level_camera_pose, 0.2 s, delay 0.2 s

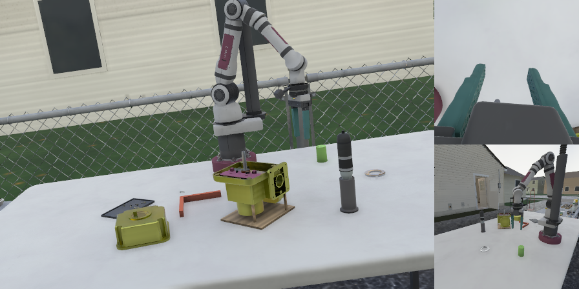R 242 363 1535, -2 100 -1, 38 0 -92, 52. Camera 1258, -3 23 97, 99 14 0
R560591634498600499538500408052

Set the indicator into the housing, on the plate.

R574599651499600500562500422052
